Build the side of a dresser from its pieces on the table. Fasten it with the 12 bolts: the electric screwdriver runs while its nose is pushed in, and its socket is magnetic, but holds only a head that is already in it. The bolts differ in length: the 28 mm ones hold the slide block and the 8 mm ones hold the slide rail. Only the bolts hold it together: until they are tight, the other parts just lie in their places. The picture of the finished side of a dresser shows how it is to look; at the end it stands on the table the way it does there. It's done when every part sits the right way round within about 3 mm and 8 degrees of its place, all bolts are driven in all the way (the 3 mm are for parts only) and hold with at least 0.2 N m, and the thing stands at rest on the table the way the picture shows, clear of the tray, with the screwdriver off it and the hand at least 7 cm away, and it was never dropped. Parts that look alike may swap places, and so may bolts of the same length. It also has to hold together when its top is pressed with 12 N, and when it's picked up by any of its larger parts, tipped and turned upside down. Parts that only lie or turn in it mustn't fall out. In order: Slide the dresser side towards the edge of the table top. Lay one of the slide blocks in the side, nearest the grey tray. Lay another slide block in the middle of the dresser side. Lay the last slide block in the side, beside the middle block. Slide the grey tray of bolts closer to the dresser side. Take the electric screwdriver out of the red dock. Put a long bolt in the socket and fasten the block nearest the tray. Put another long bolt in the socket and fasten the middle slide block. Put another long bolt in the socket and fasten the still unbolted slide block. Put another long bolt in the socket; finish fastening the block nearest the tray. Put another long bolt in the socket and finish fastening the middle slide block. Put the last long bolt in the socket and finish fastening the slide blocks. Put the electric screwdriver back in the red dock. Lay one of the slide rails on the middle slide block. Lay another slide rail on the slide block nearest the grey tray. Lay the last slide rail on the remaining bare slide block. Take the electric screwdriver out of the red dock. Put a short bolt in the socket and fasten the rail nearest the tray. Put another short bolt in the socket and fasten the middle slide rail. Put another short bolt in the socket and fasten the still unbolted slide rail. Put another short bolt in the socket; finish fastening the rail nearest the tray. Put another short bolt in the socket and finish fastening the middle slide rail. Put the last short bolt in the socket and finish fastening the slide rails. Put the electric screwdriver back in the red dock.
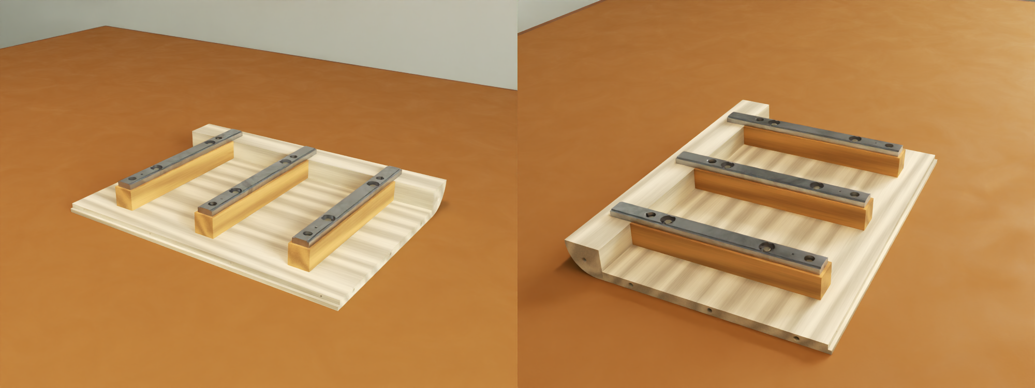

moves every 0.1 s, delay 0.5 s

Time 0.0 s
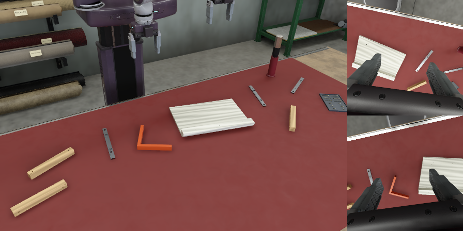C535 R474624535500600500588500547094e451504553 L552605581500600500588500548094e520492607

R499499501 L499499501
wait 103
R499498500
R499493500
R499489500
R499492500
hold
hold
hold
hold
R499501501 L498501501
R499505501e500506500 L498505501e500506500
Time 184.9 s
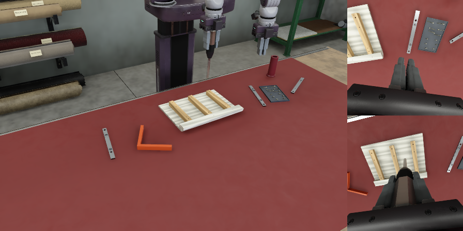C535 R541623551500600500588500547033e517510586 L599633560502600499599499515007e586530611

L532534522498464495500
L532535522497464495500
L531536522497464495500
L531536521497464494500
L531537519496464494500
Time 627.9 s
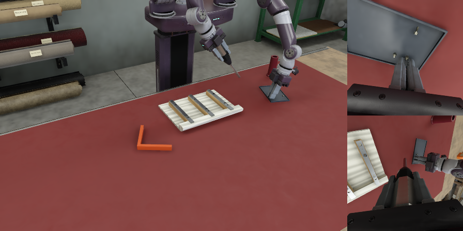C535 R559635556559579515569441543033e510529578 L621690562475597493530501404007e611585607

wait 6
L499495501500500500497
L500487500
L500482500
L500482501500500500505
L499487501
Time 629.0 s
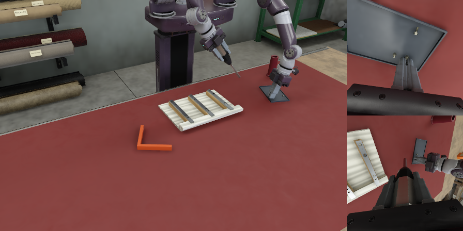C535 R559635556559579515569441543033e510528578 L621690562475597493530501404002e611585607

hold
L500498501
hold
hold
L499499501
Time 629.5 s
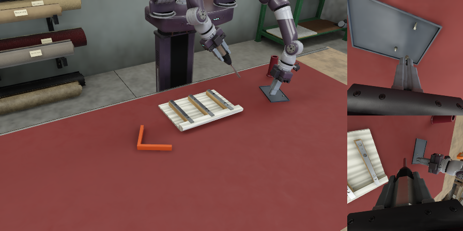C535 R559635556559579515569441543033e510528578 L621684562475597493530501405002e610578608

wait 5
L498498501500497500500
R500496501 L495497501502488501500
R501495501500501500500 L491495502504478502500
L487494502505469503500
L485494503506463504500
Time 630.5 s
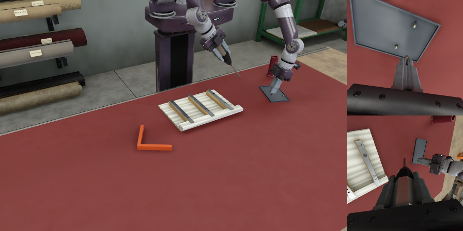C535 R559635556559579515569441543033e510528578 L621683561475597493530501405002e610578608

L484493503507462505500
R499498500 L484493504507462506500
L485494503507461507500
L485494503507461507500
L484493502507462507500
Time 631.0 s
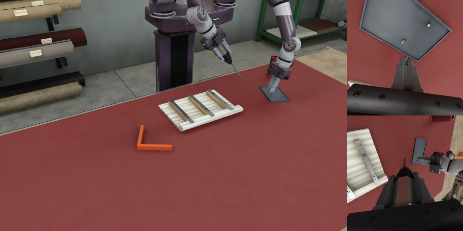C535 R559634556559580515569441542033e511528579 L617681562475596489563508423002e608573608

L484493502507462508500
L485493503507462509500
L485492503507462509500
L485493503507463509500
L486493502507463509500
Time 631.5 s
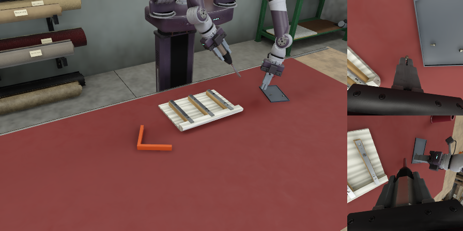C535 R559634556559580515569441542033e511528579 L608678563475595483597525494002e604566609

L486494501507463510500
L485494501507463511500
L484494502507463511500
L484494503508463511500
L484493503507463512500
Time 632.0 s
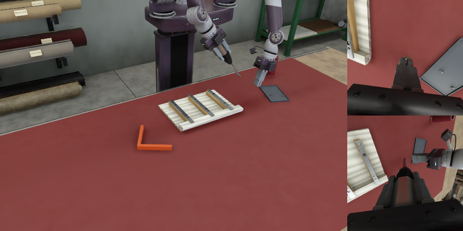C535 R559634556559580515569441542033e511528579 L601675564474594478575534556002e601560609

L486493503507464512500
L486494503507467512500
L487494502506471511500
L490496501504478508500
L494497500502486505500
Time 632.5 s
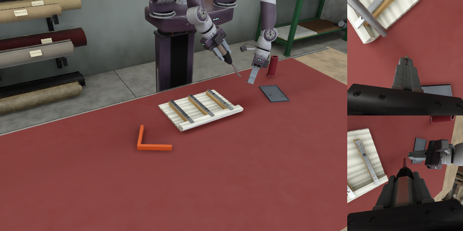C535 R559634556559580515569441542033e511528579 L592672565473592473512531594002e596556609

L497498501501493503500
hold
hold
hold
hold
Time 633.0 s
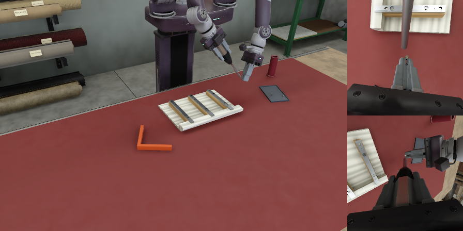C535 R559634556559580515569441542033e511528579 L586669565472590468457518588002e593553610

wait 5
R500500504
R502503508
R503504508
R503504505
R502502502
R500500501
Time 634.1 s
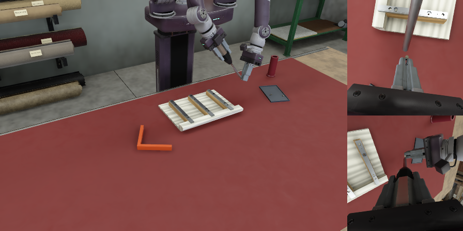C535 R559634556559580515569441542033e511528579 L586669565472590467453517587002e593553610

hold
hold
hold
hold
hold
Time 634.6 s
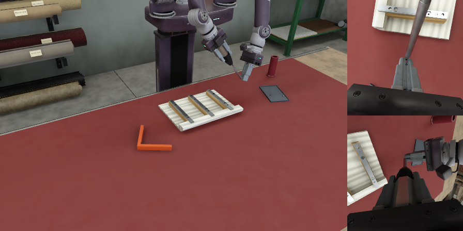C535 R561637558559580515569441542033e512529579 L586669565472590467453517587002e593553610

R500499501
R501500501
R501500502
hold
R500499501502502500500
R500500501506508502500
R500500501509513503500
R500499501511515503500 L499498501
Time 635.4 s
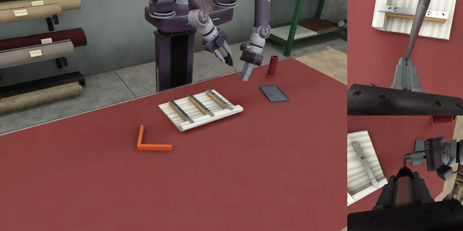C535 R561637558559580515569441542033e513530579 L586669565472590467453517587002e593553610

R500499501511515503500
R500499502511515503500
R500499502511515503500
R500499502511515503500
R500499501509513502500
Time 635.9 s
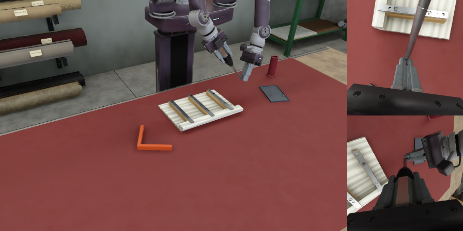C535 R561637558558580515577440522033e513530578 L586669565472590467453517587002e593553610

R500499501505507501500
hold
hold
hold
R500499502501501500500
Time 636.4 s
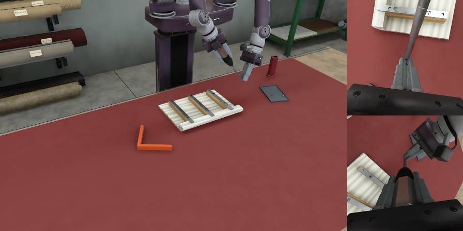C535 R561637558558580515581443488033e513529578 L586669565472590467453517587002e593553610

R500499502505507501500
R500499501509512502500
R501499501511515503500
R501499501511515503500
R500499501511515503500
R499499501511515503500
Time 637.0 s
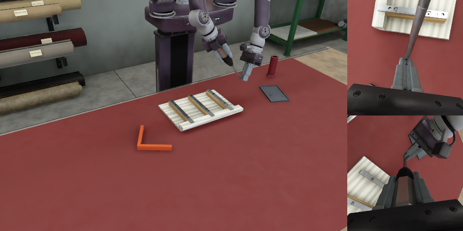C535 R561637558558580515581444483033e513529578 L586669565472590467453517587002e593553610

R499498502511515503500
R500498502510514503500
R500499501506508501500
R500499501502502500500
hold
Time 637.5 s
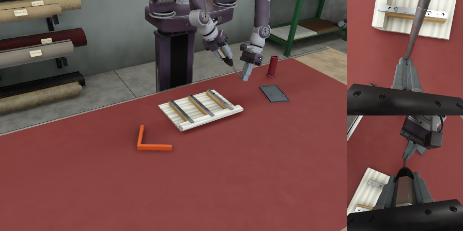C535 R561638558557580515575456451033e514529577 L586669565472590467453517587002e593553610

hold
hold
R499497501
hold
hold
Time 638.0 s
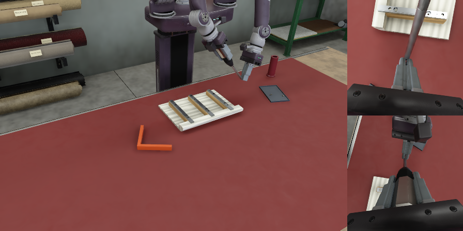C535 R561638558557580515567465435033e514529577 L586669565472590467453517587001e593553610

hold
hold
hold
hold
hold
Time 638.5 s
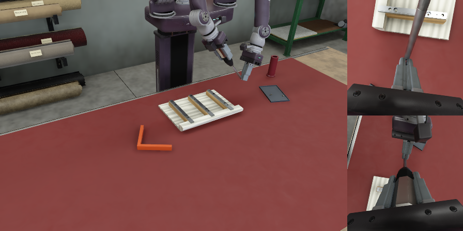C535 R561638558557580515567464435033e514529577 L586669565472590467453517587001e593553610

L500500501500500499514
L500501501500500499510
hold
R499498501
R498497501 L500497502500501500497
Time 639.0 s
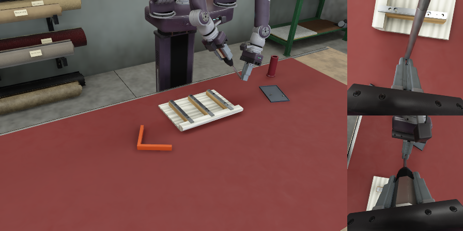C535 R561638558557580515567464435033e514529577 L586669565472590467453517587002e593553610

R495492500 L505488505499504499500
R491487499499499500500 L510481508498509497500
R489485499496496502500 L511488506495521492500
R490487499493492504500 L512499503493533488500
R495494500490487506500 L512505502492539487500
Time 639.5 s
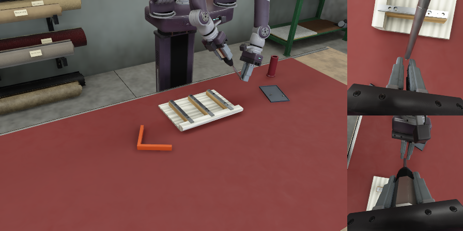C535 R561637558557580515567464435033e514529577 L586669565472590468454517587007e593553610

R499501501487483507500 L512506501492540487500
R501504503487482507500 L513507501492540488500
R501504504488482508500 L513507502492540488500
R500503504489481508500 L512506501492540488500
R499504503489481508500 L512506500492540489500
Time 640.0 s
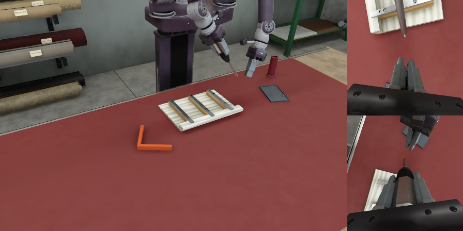C535 R556632557551585514576463447033e511524581 L592666567472592471500530595007e597550613

R500504503490481508500 L512507501492540490500
R501503503491481509500 L512507501492540490500
R501503503492480509500 L512506501492540491500
R501503502493480509500 L513506500492540492500
R500502502494481509500 L513507501493541492500
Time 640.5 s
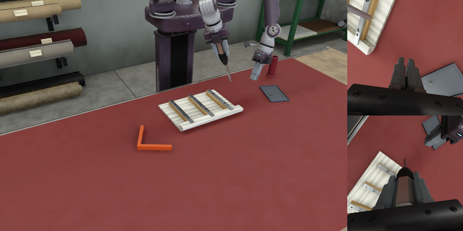C535 R557635558533594508594469486033e517523585 L599670567472593478571536561007e600556612

R500502503494482509500 L513507501492541492500
R500502504495484508500 L512506501492541493500
R501501503497487506500 L512506501492541493500
R500500502499490504500 L512506501492541494500
R499499502499493503500 L511507501493541495500
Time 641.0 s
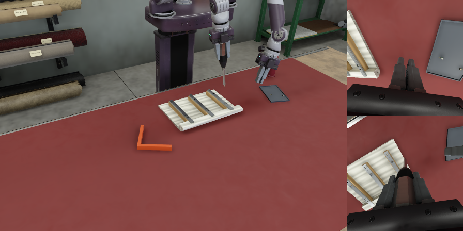C535 R557638559513599503596487525033e523524588 L606674567472595485596526487007e604562612

R499499501499497502500 L510506500493539496500
L510505500493535496500
L508504501494527497500
L504502501496519498500
L501500500498510499500
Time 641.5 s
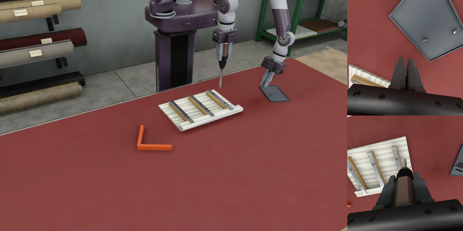C535 R558639560501600499588499547033e528525589 L613678567473596492559510420007e607569611

hold
L499499501
hold
hold
hold
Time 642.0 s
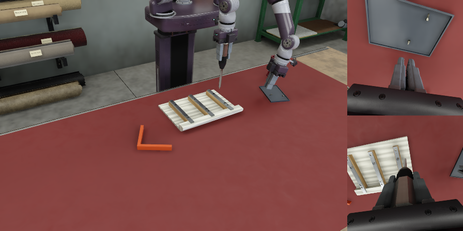C535 R558640560500600499588500547033e528525589 L617680567474596496518500402007e608573610

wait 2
R498499500
R491502496
R484506492
R484508491
R487508494
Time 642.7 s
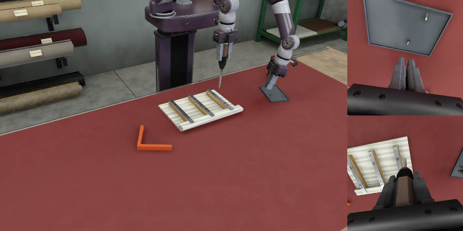C535 R558640560500600499588500547033e528525589 L617680567474596495518500402007e608573610

R493508498
R497507501
R500504501500500500500
hold
R499498501
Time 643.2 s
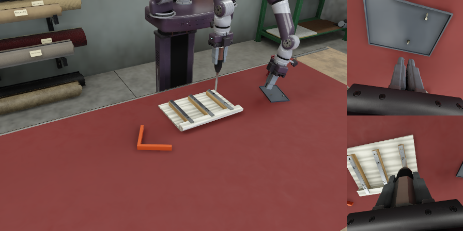C535 R552644556501600499588500547033e526527585 L617680567474596495518500402007e608573610

hold
hold
hold
R499499501
R499500501
R499500501
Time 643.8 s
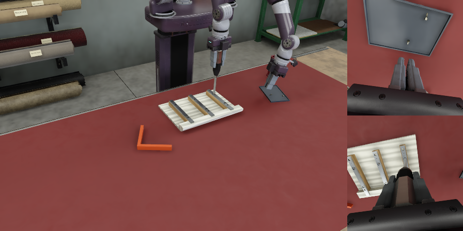C535 R551646556501600499588500547033e527529584 L617680567474596495518500402007e608573610

hold
R499500501
hold
R500500500
R500499500
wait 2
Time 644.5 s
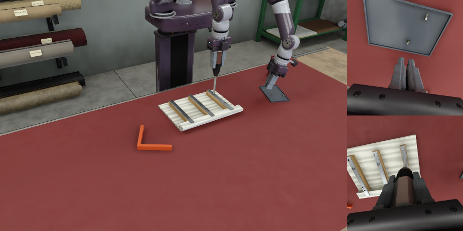C535 R551647556501600499588500547033e527529584 L617680567474596495518500402007e608573610

hold
hold
R499499501
R499501501
R499503501
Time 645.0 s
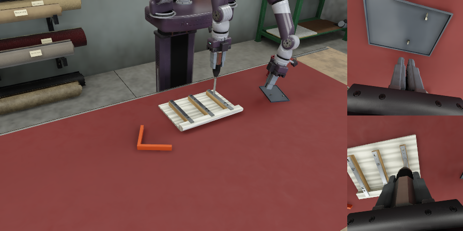C535 R551647556500600499588500547033e527530583 L617680567474596495518500402007e608573610

R499504501
R498503501
R498503502
hold
hold
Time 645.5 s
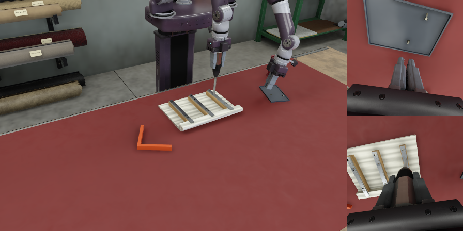C535 R551648556501600499588500547033e528530583 L617680567474596495518500402007e608573610

R498503501
R498504501
hold
hold
hold
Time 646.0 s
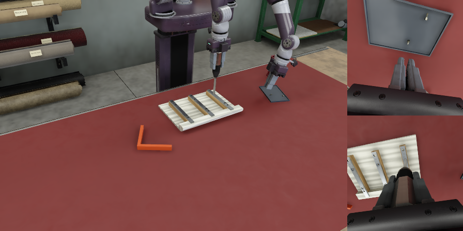C535 R551648557501600499588500547033e528530583 L617680567474596495518500402007e608573610

hold
R498504501
hold
hold
hold
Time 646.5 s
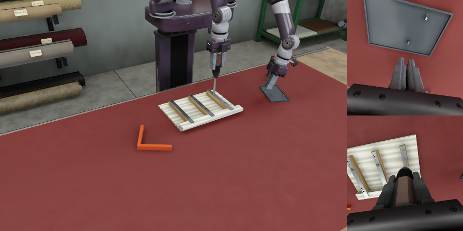C535 R551649556501600499588500547033e528530583 L617680567474596495518500402007e608574610

hold
hold
hold
R498504502
hold
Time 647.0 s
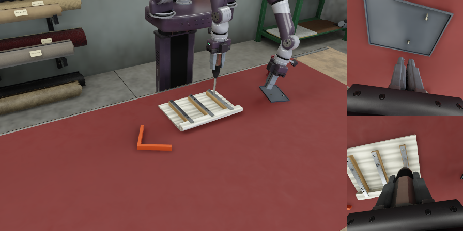C535 R551649556501600499588500547033e528531583 L617680567474596495518500402007e608574610

hold
hold
hold
hold
R499504501
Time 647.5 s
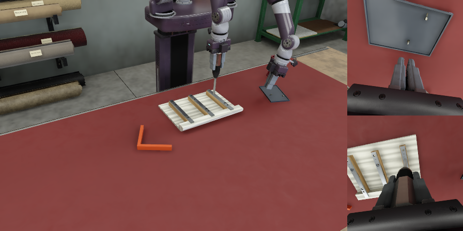C535 R551649557501600499588500547033e528531583 L617680567474596495518500402007e608573610

hold
hold
hold
hold
hold
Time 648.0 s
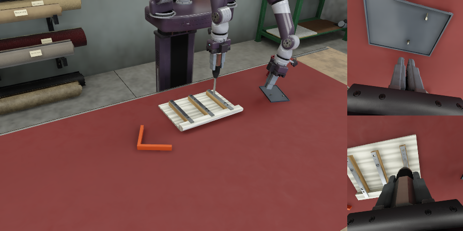C535 R551649557501600499588500547033e528531583 L617680567474596495518500402007e608573610

hold
hold
hold
hold
Re497508503
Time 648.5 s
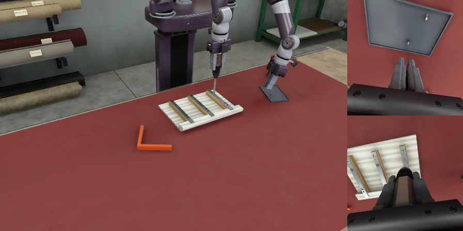C535 R551649556501600499588500547033e528531582 L617680567474596495518500402007e608574610

R497504501501500499500
R494503498504500496500
R491503493507500493500
R488504490510500491500
R487505488511500490500
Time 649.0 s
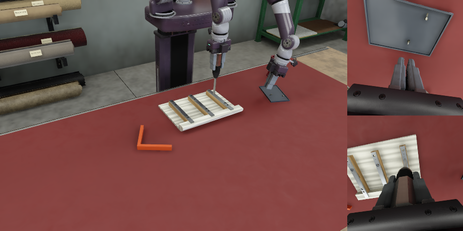C535 R551649556501600499588500547033e528532583 L617680567474596495518500402007e608574611

R487507489510501490500
R489505490508501491500
R494502494504500495500
R498501498
R500498500
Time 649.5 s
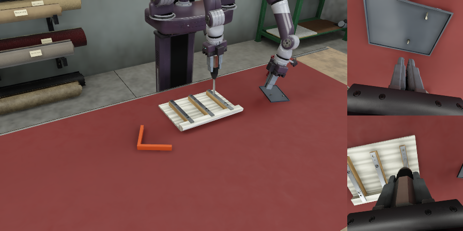C535 R547650552513598512587483547033e519534576 L616680567474596495518500402007e608574611

R499495499
R497490497
R496482496500501499500
R497475499
R502472504499500498500
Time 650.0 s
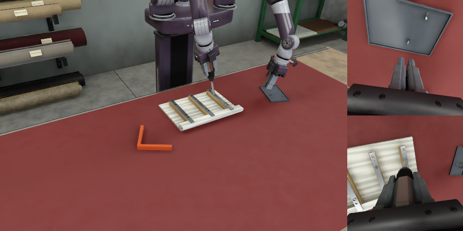C535 R543650548524595522584468544033e514537570 L617680567474596495518500402007e608574611

R516473511498501490500
R528478515498502482500
R531486517498503479500
R528492516498503480500
R521495513498502485500
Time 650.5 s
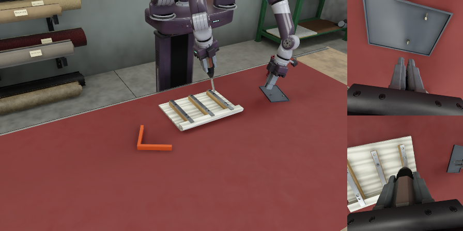C535 R542642547525594522584468544033e511531575 L617680567474596496518500402007e608574611

R513496509499501490500
R506498505
R501499502500500498500
hold
hold
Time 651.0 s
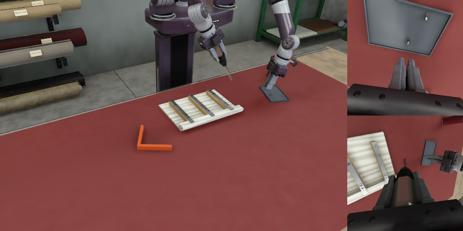C535 R556634555553583515573446542033e510528580 L617680567474596496518500402007e608574611

hold
R500498501
hold
hold
hold
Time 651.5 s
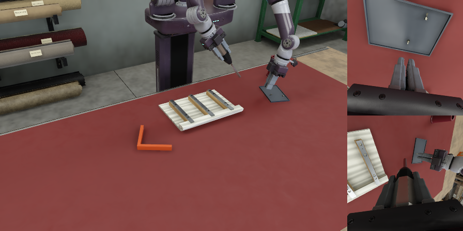C535 R559634556559580514569441542033e510529580 L617680567474596495518500402007e608574611

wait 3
L501502501500499500500
L505508502500497500500
L507513502500495499500
L507513502500495499500
L505511502
L502509501499498500500
L500507501
hold
